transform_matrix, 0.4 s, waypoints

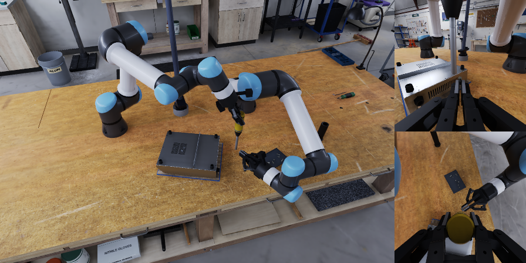R 517 171 332, 10 47 -87, 98 -20 1, 36. L 552 201 124, -92 -39 -6, -39 92 1, 3. Camera 1235 -184 999, -71 17 -69, 25 97 -2
right matrix: 0.170 0.980 0.103 0.517 0.858 -0.199 0.474 0.171 0.485 0.007 -0.875 0.332; gripper: 0.036
left matrix: -0.050 -0.389 -0.920 0.552 -0.030 0.921 -0.388 0.201 0.998 0.008 -0.058 0.124; gripper: 0.003

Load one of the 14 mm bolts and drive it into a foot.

right matrix: 0.170 0.980 0.103 0.517 0.858 -0.199 0.474 0.171 0.484 0.008 -0.875 0.333; gripper: 0.026
left matrix: 0.008 -0.513 -0.858 0.539 0.000 0.858 -0.513 0.185 1.000 0.004 0.006 0.108
